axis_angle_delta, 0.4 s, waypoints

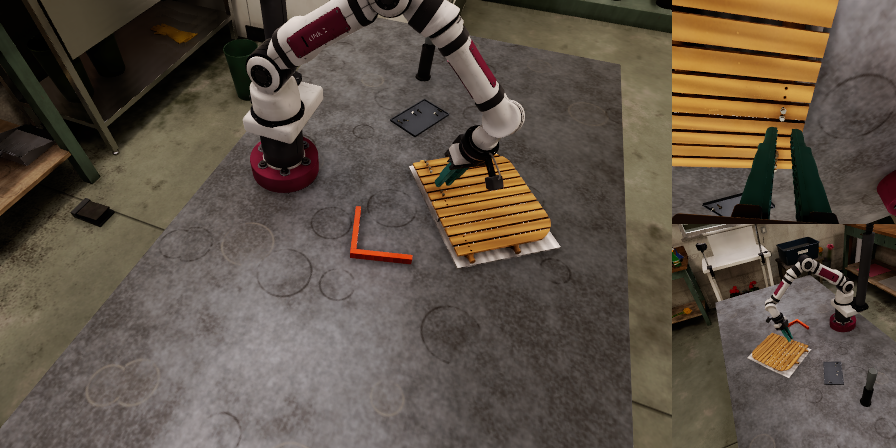R 390 39 71, -27 21 -94, -79 -61 9, 14. Camera 403 -649 745, -23 56 -79, 93 38 0

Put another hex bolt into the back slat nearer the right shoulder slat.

position: -3.3 6.1 1.4; rotation: -0.92 -0.01 0.39 27.2; gripper: 1.6
